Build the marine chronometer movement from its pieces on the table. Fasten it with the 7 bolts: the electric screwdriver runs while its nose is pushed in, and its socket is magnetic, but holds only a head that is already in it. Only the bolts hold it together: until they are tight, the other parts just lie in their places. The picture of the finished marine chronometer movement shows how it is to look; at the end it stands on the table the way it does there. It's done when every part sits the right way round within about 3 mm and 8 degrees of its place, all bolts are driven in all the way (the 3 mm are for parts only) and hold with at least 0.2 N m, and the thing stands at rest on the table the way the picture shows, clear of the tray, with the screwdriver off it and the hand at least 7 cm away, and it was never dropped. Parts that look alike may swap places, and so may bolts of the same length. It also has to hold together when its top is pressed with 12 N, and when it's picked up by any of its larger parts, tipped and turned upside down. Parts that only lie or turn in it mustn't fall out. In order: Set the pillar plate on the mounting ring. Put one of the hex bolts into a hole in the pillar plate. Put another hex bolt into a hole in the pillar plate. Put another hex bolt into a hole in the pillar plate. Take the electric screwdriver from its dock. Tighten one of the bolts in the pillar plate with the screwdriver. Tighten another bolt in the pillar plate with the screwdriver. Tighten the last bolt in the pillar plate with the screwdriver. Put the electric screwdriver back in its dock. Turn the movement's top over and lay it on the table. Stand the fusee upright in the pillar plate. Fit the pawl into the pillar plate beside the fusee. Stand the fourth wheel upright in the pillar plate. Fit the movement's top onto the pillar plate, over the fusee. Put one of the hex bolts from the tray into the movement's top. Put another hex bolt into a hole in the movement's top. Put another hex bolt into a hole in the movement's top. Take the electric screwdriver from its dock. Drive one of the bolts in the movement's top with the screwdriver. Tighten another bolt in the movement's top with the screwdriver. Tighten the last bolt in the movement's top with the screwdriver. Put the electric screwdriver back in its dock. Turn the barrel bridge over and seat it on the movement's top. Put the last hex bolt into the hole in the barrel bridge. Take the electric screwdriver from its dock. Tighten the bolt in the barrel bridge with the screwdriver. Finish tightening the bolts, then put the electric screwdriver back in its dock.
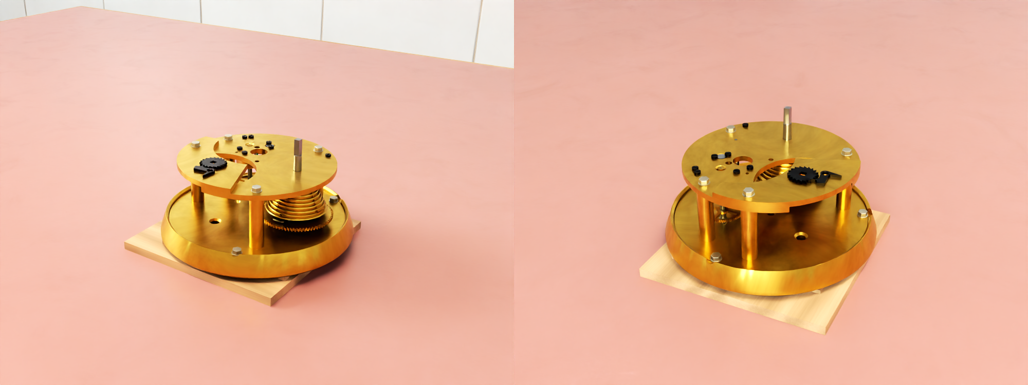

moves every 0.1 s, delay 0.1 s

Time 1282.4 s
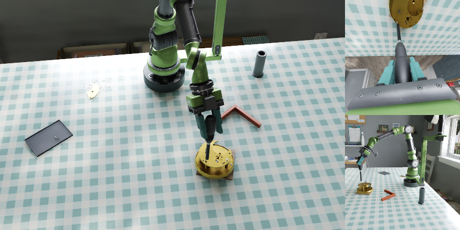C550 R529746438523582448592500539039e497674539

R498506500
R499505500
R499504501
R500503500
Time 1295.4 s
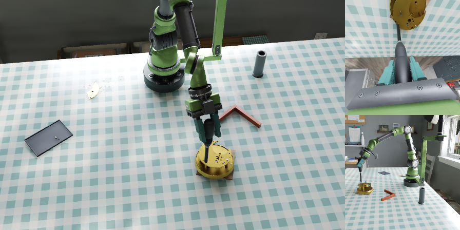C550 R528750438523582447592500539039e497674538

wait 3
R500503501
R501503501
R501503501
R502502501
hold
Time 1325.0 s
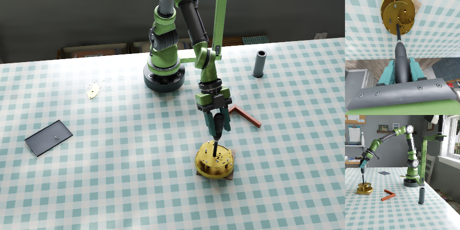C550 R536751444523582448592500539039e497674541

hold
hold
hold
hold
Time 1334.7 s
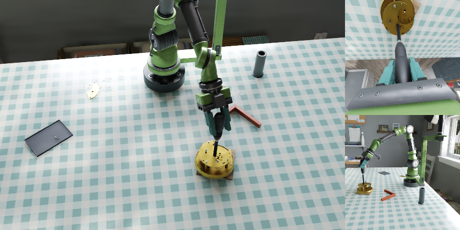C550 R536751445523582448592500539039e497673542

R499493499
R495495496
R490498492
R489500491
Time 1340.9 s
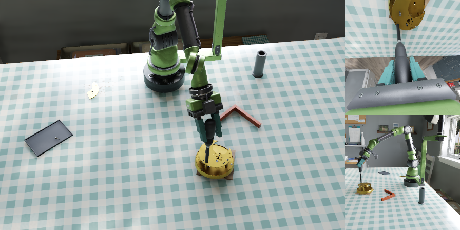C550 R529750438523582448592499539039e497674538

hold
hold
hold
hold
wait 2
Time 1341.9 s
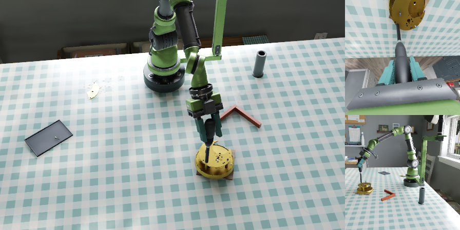C550 R529750438523582448592499539039e497674538

hold
hold
R500505500
hold
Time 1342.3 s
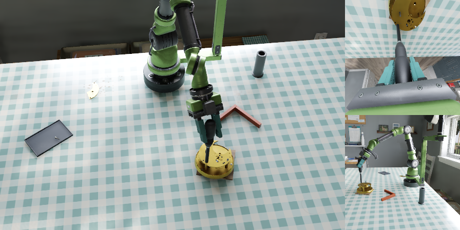C550 R529751438523582448592500540039e497674538

hold
hold
hold
R501505500
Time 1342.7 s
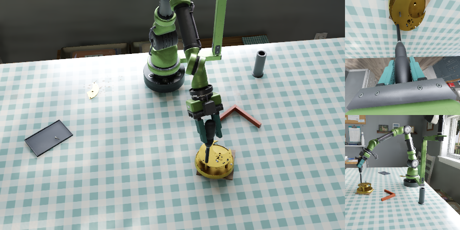C550 R529751438523582448592500540039e497674538

hold
hold
hold
R500505500
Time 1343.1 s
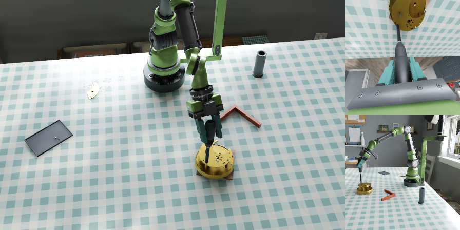C550 R529751438523582448592500540039e497674537

hold
hold
hold
R500503500
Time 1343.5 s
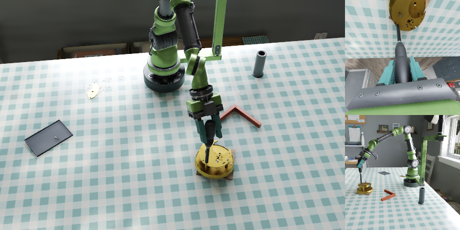C550 R529752438523582448592500540039e497674537

R500500500
R500497500
hold
hold
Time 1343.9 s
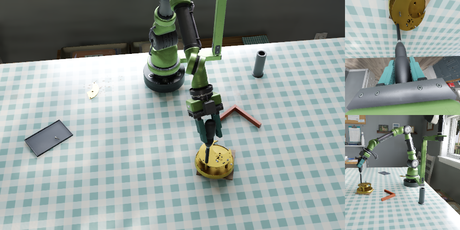C550 R529751438523582448592500539039e497674538

hold
hold
hold
hold
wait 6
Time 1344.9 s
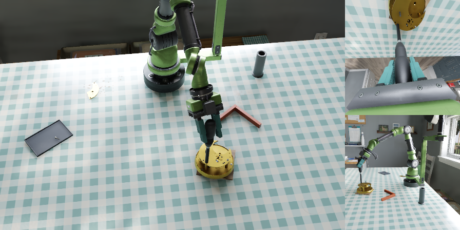C550 R529751438523582448592500539039e497674538

hold
hold
hold
hold
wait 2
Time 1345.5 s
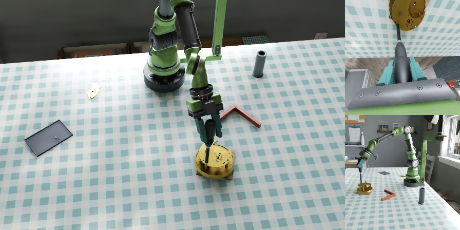C550 R529751438523582448592500539039e497674538

hold
hold
hold
hold
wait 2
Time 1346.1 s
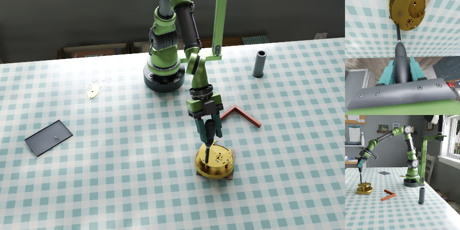C550 R529751438523582448592500539039e497674538

hold
hold
hold
R500502500
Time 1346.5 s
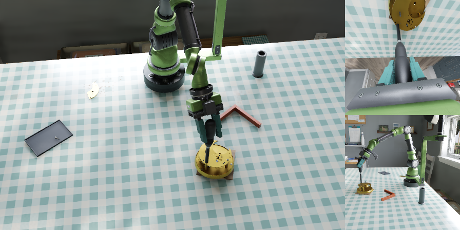C550 R529751438523582448592500539039e497674538

R500505500
R500507500
R501507500
hold
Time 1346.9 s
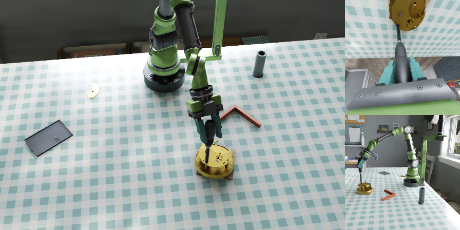C550 R529751438523582448592500539039e497674537

hold
R500502500
R500499500
R500498501
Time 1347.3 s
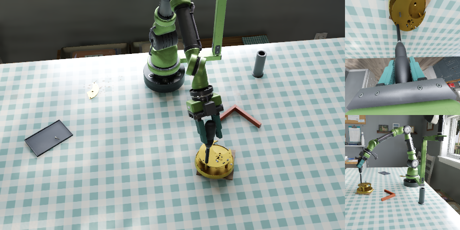C550 R529751438523582448592500540039e497674537

hold
R500500500
hold
R500500499
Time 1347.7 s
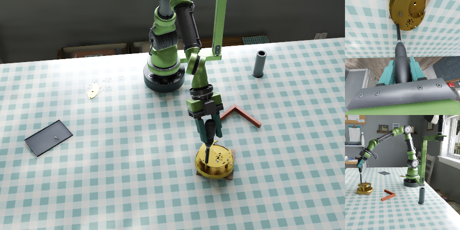C550 R529751438523582447592500540039e497674538

hold
hold
R500500500
hold
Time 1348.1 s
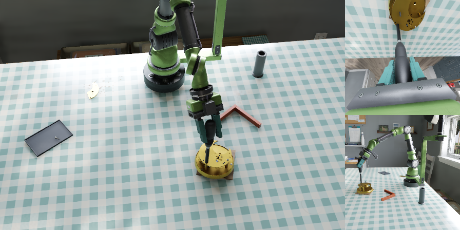C550 R529751438523582448592500539039e497674537

hold
hold
hold
hold
hold
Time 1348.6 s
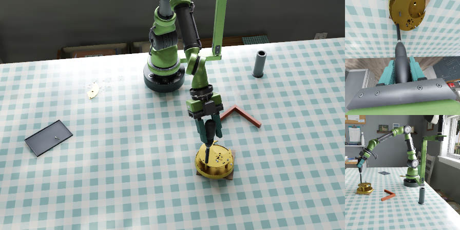C550 R529751438523582448592500539039e497674538

hold
hold
hold
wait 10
R500502500
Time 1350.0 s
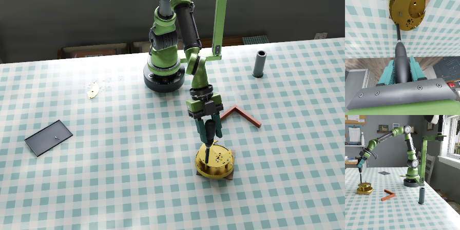C550 R529751438523582448592500539039e497674538

R500506500
R500507500
R500501500
R500497500
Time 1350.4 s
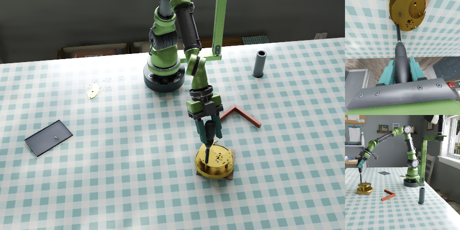C550 R529751438523582448592500539039e497674537

hold
hold
hold
R500501500
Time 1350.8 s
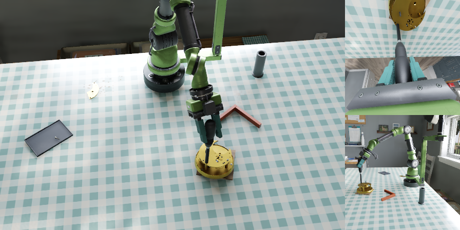C550 R529751438523582448592500539039e497674538

hold
hold
hold
hold
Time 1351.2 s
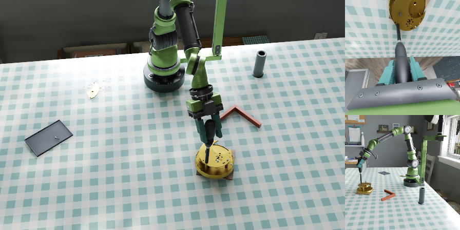C550 R529751438523582448592500539039e497674538

hold
hold
hold
hold
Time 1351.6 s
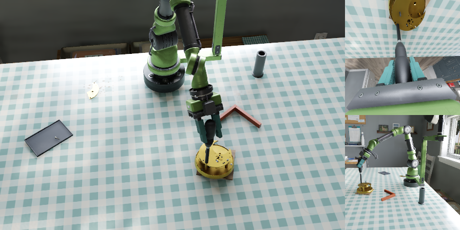C550 R529751438523582448592500539039e497674538

hold
hold
hold
hold
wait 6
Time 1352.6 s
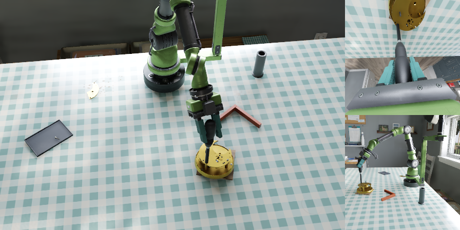C550 R529751438523582448592500539039e497674538

hold
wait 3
R500502500
R500506500
R500507500
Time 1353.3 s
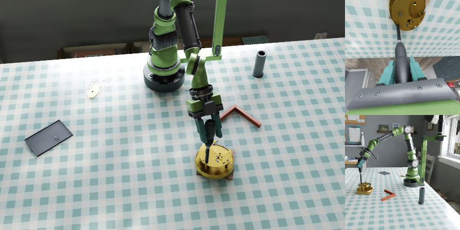C550 R529751438523582448592500539039e497674537

R500501500
R501498500
R501499500
hold
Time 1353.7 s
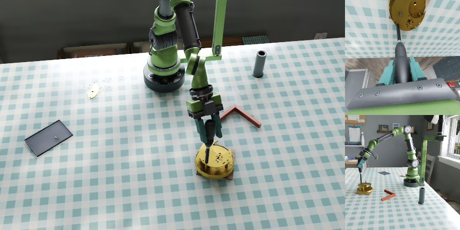C550 R529751438523582448592500539039e497674538

hold
hold
hold
hold
